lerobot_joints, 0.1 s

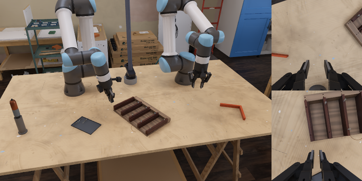R joints 8 -9 134 123 78 77, 373 -188 877, -7 20 -98, 93 36 0, 14. L joints -7 -15 126 112 89 -23, 430 330 951, 0 0 -100, -26 -97 0, 40. Camera 1469 -268 1615, -83 18 -53, 20 98 1
{"right_j1.pos": 8.4, "right_j2.pos": -9.0, "right_j3.pos": 134.4, "right_j4.pos": 123.0, "right_j5.pos": 78.2, "right_j6.pos": 77.2, "right_grip.pos": 16, "left_j1.pos": -7.5, "left_j2.pos": -15.0, "left_j3.pos": 126.4, "left_j4.pos": 111.9, "left_j5.pos": 89.0, "left_j6.pos": -22.5, "left_grip.pos": 47}

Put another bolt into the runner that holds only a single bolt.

{"right_j1.pos": 12.3, "right_j2.pos": -8.5, "right_j3.pos": 135.6, "right_j4.pos": 128.6, "right_j5.pos": 96.5, "right_j6.pos": 74.3, "right_grip.pos": 12, "left_j1.pos": -7.5, "left_j2.pos": -15.1, "left_j3.pos": 126.4, "left_j4.pos": 111.9, "left_j5.pos": 89.0, "left_j6.pos": -22.5, "left_grip.pos": 47}
